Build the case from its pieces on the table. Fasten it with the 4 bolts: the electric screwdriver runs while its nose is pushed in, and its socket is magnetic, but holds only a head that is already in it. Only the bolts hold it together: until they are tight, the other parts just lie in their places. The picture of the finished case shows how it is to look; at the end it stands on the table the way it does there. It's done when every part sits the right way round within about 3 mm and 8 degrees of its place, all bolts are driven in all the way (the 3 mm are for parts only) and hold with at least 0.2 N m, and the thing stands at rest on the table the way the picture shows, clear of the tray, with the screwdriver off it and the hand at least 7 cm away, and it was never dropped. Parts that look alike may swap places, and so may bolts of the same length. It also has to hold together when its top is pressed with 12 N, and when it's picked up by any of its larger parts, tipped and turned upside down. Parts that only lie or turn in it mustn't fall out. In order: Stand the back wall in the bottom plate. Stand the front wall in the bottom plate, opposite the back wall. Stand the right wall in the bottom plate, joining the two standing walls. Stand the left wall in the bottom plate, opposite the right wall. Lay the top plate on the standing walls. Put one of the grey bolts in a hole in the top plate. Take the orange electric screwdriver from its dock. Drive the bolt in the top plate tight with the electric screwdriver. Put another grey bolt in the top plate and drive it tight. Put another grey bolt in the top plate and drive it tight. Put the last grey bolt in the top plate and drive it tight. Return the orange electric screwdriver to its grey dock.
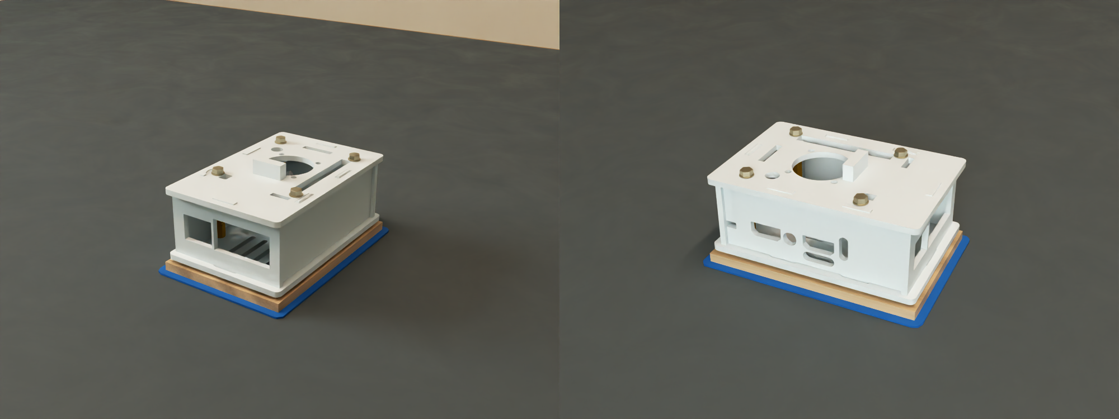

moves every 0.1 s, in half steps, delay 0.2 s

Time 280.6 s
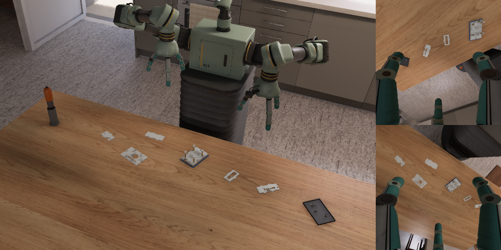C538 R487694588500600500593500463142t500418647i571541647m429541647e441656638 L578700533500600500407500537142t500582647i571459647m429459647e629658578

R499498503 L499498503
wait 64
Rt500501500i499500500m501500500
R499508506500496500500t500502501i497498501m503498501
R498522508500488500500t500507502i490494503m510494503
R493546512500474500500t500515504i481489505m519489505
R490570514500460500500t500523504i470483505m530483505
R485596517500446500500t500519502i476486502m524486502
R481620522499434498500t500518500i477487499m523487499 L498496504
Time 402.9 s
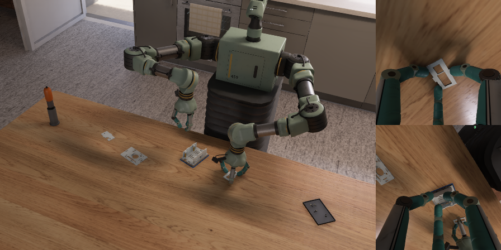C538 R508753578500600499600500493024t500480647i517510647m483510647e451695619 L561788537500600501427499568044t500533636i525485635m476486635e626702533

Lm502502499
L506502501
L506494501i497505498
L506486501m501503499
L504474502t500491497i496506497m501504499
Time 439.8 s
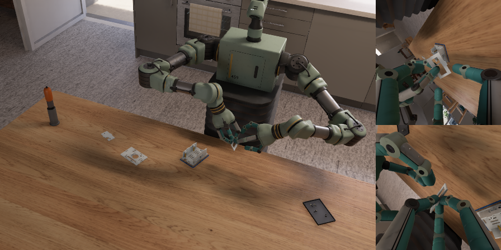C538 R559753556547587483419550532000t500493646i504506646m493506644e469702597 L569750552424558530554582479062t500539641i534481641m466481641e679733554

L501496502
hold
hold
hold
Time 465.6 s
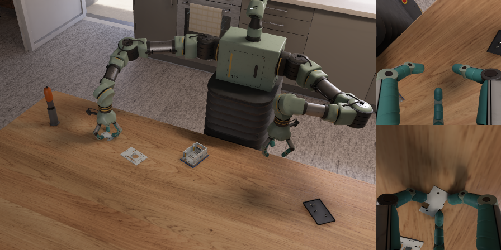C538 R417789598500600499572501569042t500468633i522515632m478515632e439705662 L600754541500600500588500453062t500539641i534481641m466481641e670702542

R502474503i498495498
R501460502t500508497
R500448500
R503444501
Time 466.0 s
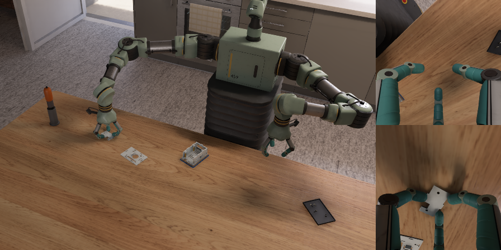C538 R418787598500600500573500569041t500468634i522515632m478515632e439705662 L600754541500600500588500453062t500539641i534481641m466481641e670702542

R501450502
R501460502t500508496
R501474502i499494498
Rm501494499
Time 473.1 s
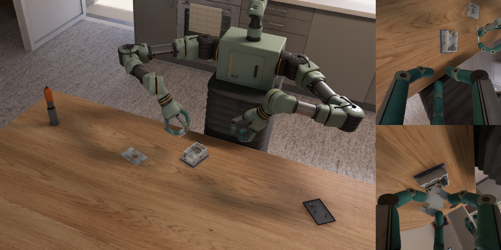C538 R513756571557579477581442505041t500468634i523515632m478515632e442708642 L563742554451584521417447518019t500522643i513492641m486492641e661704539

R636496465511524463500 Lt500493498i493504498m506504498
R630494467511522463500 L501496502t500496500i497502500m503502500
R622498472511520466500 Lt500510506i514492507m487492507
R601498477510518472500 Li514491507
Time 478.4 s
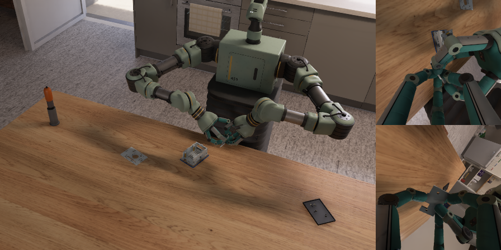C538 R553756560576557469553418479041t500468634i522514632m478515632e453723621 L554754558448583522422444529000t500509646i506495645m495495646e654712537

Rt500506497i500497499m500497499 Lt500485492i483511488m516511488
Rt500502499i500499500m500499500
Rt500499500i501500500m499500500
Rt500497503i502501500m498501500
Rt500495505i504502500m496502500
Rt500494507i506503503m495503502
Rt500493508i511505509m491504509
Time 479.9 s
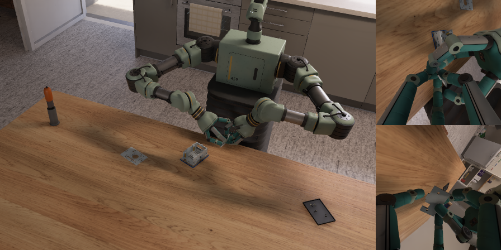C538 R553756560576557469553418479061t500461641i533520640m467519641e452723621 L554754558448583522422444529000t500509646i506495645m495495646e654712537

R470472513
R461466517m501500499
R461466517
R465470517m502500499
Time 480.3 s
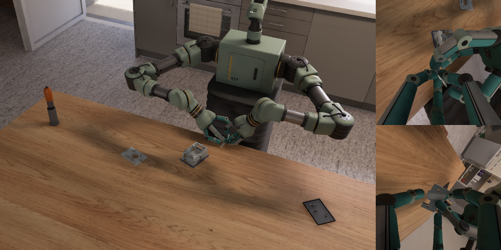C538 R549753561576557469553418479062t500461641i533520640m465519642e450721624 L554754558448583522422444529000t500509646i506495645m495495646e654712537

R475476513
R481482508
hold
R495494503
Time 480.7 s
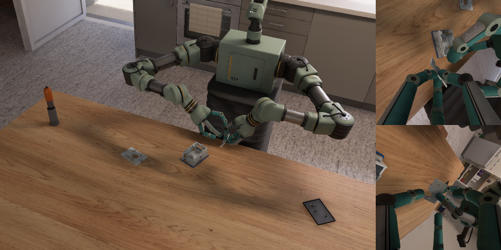C538 R544749563576557469553418479062t500461641i533520640m466519641e448718628 L554754558448583522422444529000t500509646i506495645m495495646e654712537

hold
hold
hold
hold
hold
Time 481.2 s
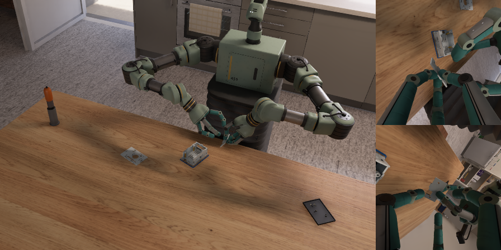C538 R544749563576557469553418479061t500461641i533520640m466519641e447718629 L554754558448583522422444529000t500509646i506495645m495495646e654712537

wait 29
B500498500
B500492500
B500484500
B500475500
B500467500
B500459501
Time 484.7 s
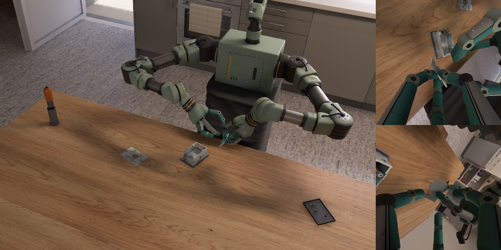C538 R541749564576557469553418479061t500462641i533520640m466519641e442718631 L551754559448583522422444529000t500509646i506495645m495495646e648712539

B500452501
B499446501
B499440500
B499435500
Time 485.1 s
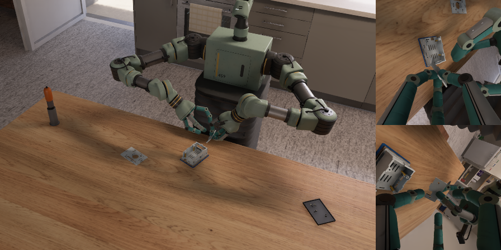C538 R527749570576557469553418479061t500462641i533520640m466519641e430718636 L537754565448583521422444529000t500509646i506495645m495495646e636712544

B500431500
B500428501
B500426501
B499425501
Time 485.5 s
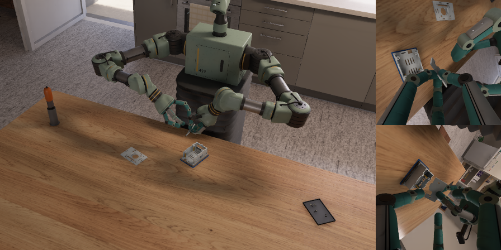C538 R499748581576557469553418479061t500461641i533520640m466519641e399718648 L510754576448583521422444529000t500509646i506495645m495495646e606712557

B499425500
B499425500
B500427500
B500430501
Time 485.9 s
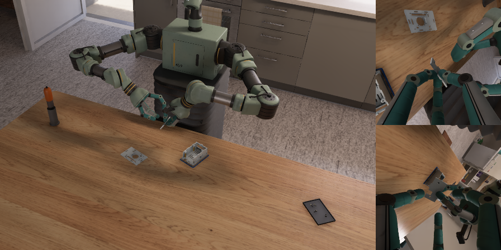C538 R471749593576557469553418479061t500461641i533520640m466519641e371718660 L481754588448583521422444528000t500509646i506495645m495495646e578712568

L503498501 B500434501
B499438501
B499444500
B500450500
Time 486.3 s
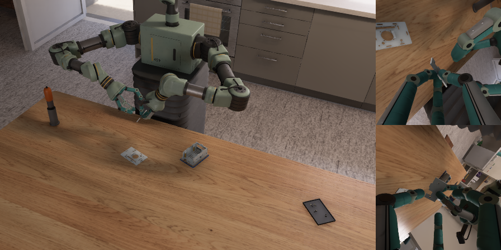C538 R448749602576557469553418479061t500461641i533520640m466519641e351718667 L458754597448583521422444528000t500509646i506495645m495495646e558712576

B500457500
B500464501
B500472500
B500480500
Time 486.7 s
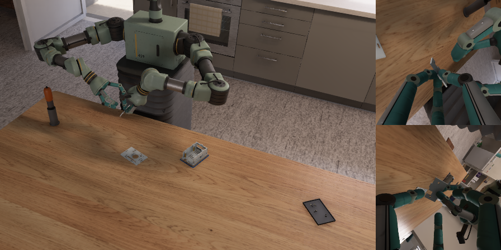C538 R426749611576557469553418480061t500461641i533520640m466519641e329718676 L437754606448583521422444528000t500509646i506495645m495495646e536712586

B500489500
hold
hold
hold
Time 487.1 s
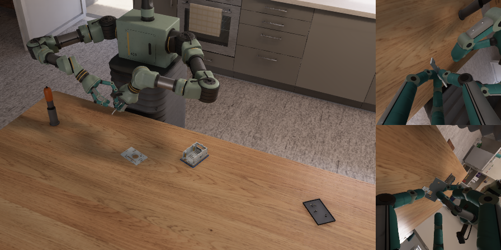C538 R420749614576557469553418480061t500461641i533520640m466519641e323718678 L430754608448583521422444528000t500509646i506495645m495495646e531712588

hold
hold
hold
hold
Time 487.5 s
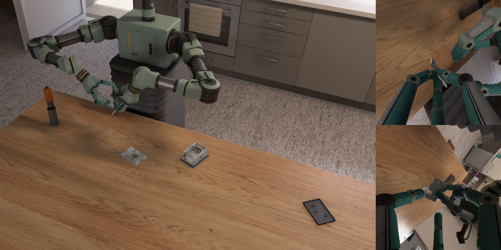C538 R421749613576557470553418479061t500461641i533520640m466519641e324718678 L431754608448583521422444528000t500509646i506495645m495495646e531712588

hold
hold
hold
hold
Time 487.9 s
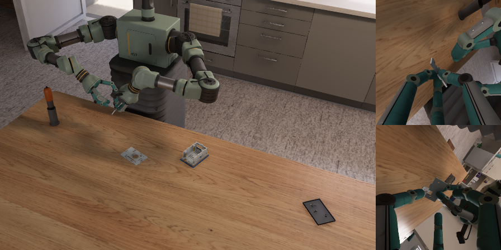C538 R420749613576557469553418480061t500461641i533520640m466519641e323718678 L431754608448583521422444528000t500509646i506495645m495495646e531712588

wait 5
R498496504501500502500
R487488506503500508500
R470480513506500515500 L503498501502498499500
R450466522509500528500 L508498494508488494500
R431456530514500539500 L518498488517476489500
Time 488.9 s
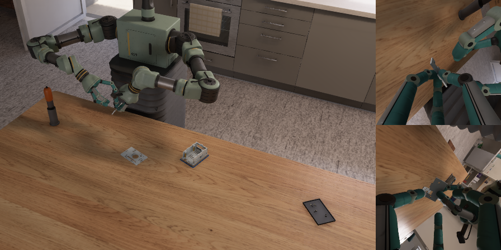C538 R419748614575560470556420479061t500461641i533520640m466519641e323716679 L431754608448583521422444528000t500509646i506495645m495495646e531712588

R412446538519500550500 L532500476528456481500
R398440543522500557500 L543502468535442473500
R391436546525500561500 L552504459543428468500
R386434546524500564500 L560504457547418463500
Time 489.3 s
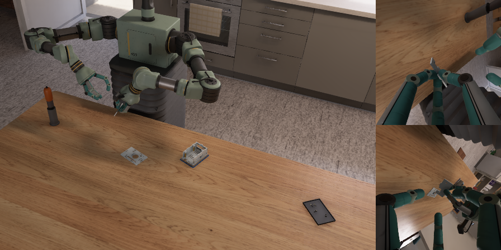C538 R406742619559577476572436473061t500461641i533520640m466519641e321703681 L435754605451584522414449507000t500509646i506495645m495495646e533711588

R384432546525500565500 L562504453549412462500
R382432544526500562500 L565504453548410460500
R390434541525500561500e521392510 L565506453545410460500
R404440537523500555500 L565506453544408458500
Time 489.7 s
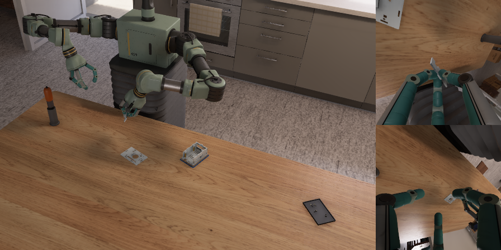C538 R388733625531594486588466467061t500461641i533520640m466519641e322686684 L444755598458588524414470458000t500509646i506495645m495495646e538710590

R422452531519500545500 L562508453541408457500
R441466523514500534500 L562508453540406456500
R460478515510500525500 L562508453537406455500
R474486511506500515500 L563508454534406455500
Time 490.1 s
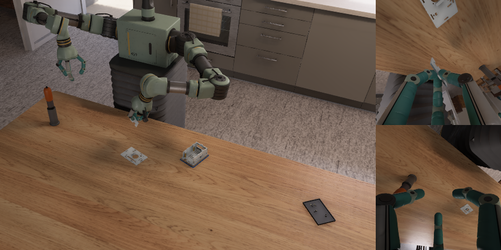C538 R374726631507600496593492464061t500461641i533520640m466519641e324673686 L453757591466590525441501419000t500509646i506495645m495495646e542709591

L563506454532406454500
L564506456529404454500
L566506455526404453500
L566506455524402454500
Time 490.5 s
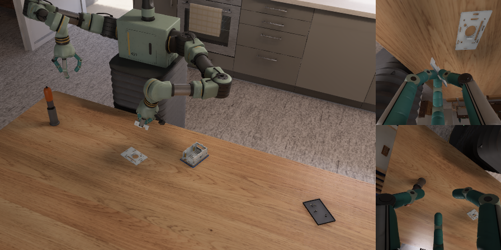C538 R370724632501600499593499464061t500461641i533520640m466519641e325671686 L462758584474593527483523404000t500509646i506495645m495495646e544708592

L565508453522402454500
L564508452519402453500
L562508453516402453500
L561504451514402454500
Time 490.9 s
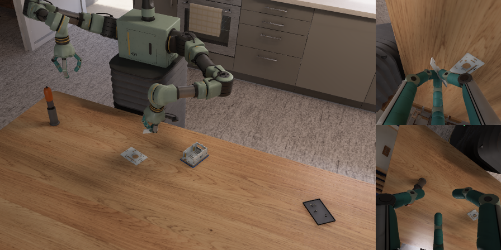C538 R370724632500600499593500464061t500461641i533520640m466519641e325671686 L473760576483595528544533416000t500509646i506495645m495495646e545706593

L561504451512402453500
L561504451511402452500
L561506451508402451500
L562506453505402451500
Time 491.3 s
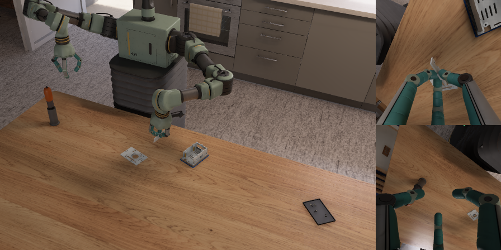C538 R370724632500600499593500464061t500461641i533520640m466519641e325671686 L483761568492595529586521453000t500509646i506495645m495495646e545704592

L560506454503402452500
L562506455501402451500
L562506455498400451500
L563506454495402450500
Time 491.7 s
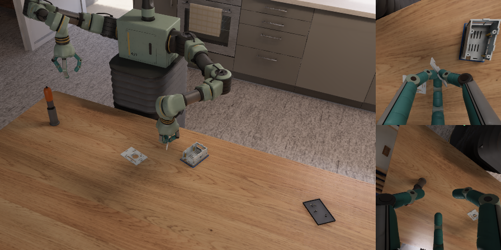C538 R370724632500600499593500464061t500461641i533520640m466519641e325671686 L492762561502595530600498502000t500509646i506495645m495495646e543703592

L560506454493406451500
L556506457492414457500
L547504466491428462500
L538502474492442471500
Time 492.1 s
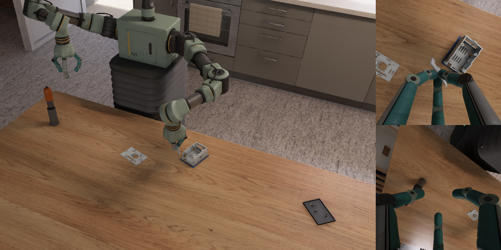C538 R370724632500600499593500464061t500461641i533520640m466519641e325671686 L501764554511595531583475550000t500509646i506495645m495495646e540702590

L528500484494460480500
L518500490495474486500
hold
hold
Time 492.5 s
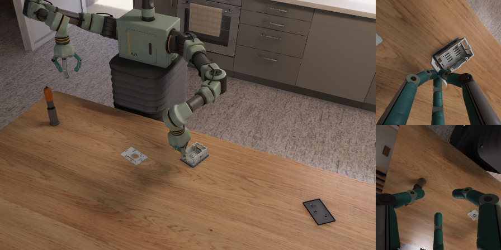C538 R370724632500600499593500464061t500461641i533520640m466519641e325671686 L506764550514594531564467569000t500509646i506495645m495495646e538702590

hold
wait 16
L502500503
L503512505
L508526509
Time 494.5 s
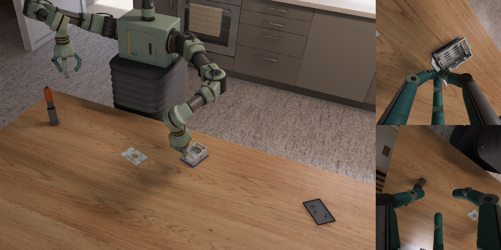C538 R370724632500600499593500464061t500461641i533520640m466519641e325671686 L507764550516594531561466572000t500509646i506495645m495495646e538702590

L511540512
L513548513499498498500
L513548513
L513540513
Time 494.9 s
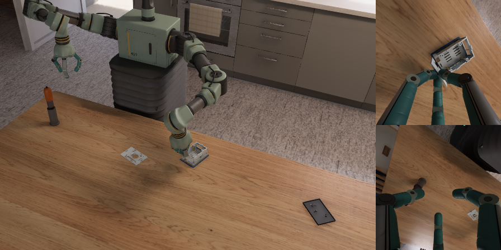C538 R370724632500600499593500464061t500461641i533520640m466519641e325671686 L508769550516594531561466572000t500509646i506495645m495495646e539704590

L511530512
L508520512
L506514508
L503510508
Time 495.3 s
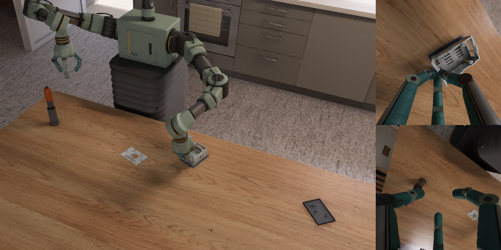C538 R370724632500600499593500464061t500461641i533520640m466519641e325671686 L510775552516594531560466572000t500509646i506495645m495495646e541709591

hold
L501502504
hold
hold
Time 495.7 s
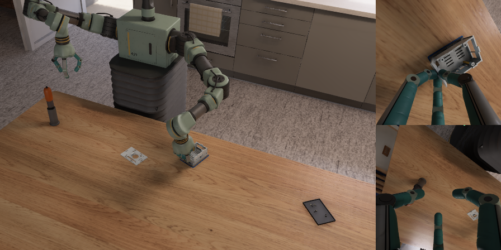C538 R370724632500600499593500464061t500461641i533520640m466519641e325671686 L511777553516594531560466572000t500509646i506495645m495495646e542710591

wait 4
L501498502496502498500
L501498502495502496500
L500498500494502495500
L500500500495502493500
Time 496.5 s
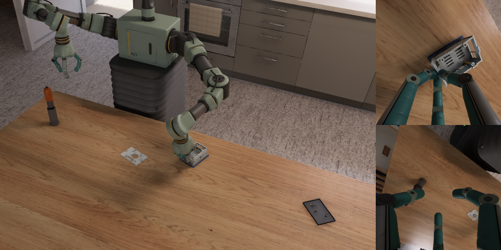C538 R370724632500600499593500464061t500461641i533520640m466519641e325671686 L511777553517594530560466572000t500509646i506495645m495495646e542710592

L498500501495502493500
L499500503493504493500
L498500504492504491500
L498500504489504491500
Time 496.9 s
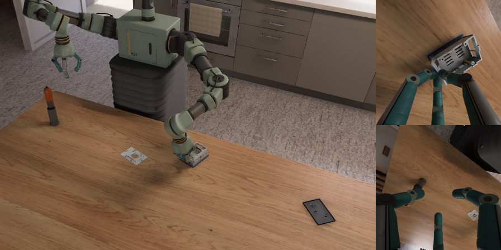C538 R370724632500600499593500464061t500461641i533520640m466519641e325671686 L511777552521594527560466573000t500509646i506495645m495495646e542709591

L499498506488504493500
L498498508488502496500
L501498509489502502500
L500498507493500505500
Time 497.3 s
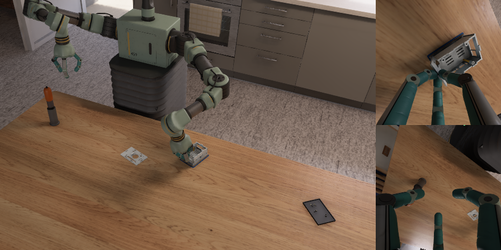C538 R370724632500600499593500464061t500461641i533520640m466519641e325671686 L510777553525595521560468573000t500509646i506495645m495495646e543709592

L502498506498498508500
L502498503501498512500
L503500501502498513500
hold
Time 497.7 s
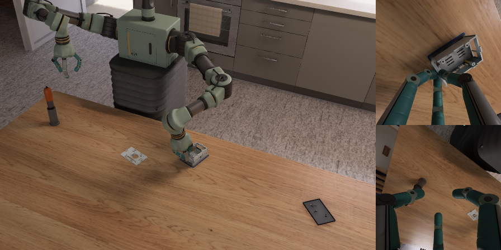C538 R370724632500600499593500464061t500461641i533520640m466519641e325671686 L510777553522596519561471574000t500509646i506495645m495495646e545710593

L504502499497500507500
L503502501493500505500
L504502502493500505500
L505504507
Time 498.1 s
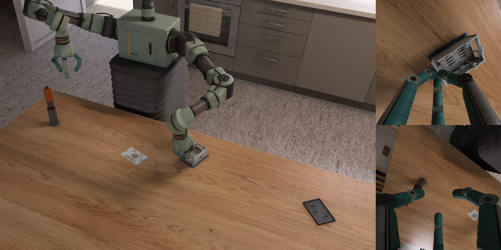C538 R370724632500600499593500464061t500461641i533520640m466519641e325671686 L510777553517597519562475574000t500509646i506495645m495495646e547710594

L506504508498500504500
L507504507
hold
hold
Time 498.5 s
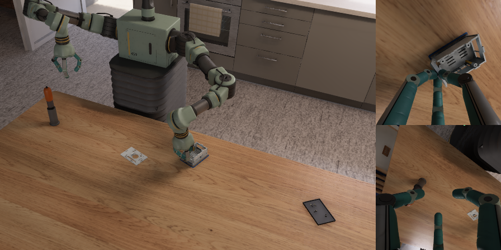C538 R370724632500600499593499464061t500461641i533520640m466519641e325671686 L511777553515597517562477575000t500508646i506495645m495495646e549711595

hold
hold
hold
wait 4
L502502503
